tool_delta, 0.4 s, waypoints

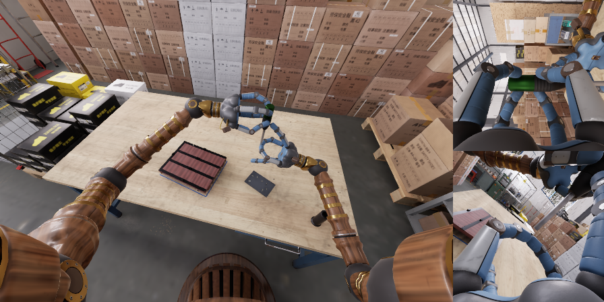R 156 575 515, -92 -19 33, 34 0 94, 0, tips 0 -7 162, 134 0 166, 0 8 162, -135 0 167. L 155 396 513, 99 1 -12, -10 70 -71, 42, tips 0 33 177, 32 1 177, -1 -29 177, -30 -1 177. Base. Head 0 50. Camera 836, 0 77 64, 100 0 0

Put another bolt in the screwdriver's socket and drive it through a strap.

R503499501500500500501t500500500i500500500m500498498r501500500 L500500500500500500485t497477488i468481480m519532479r532519480 B500500500 E499501
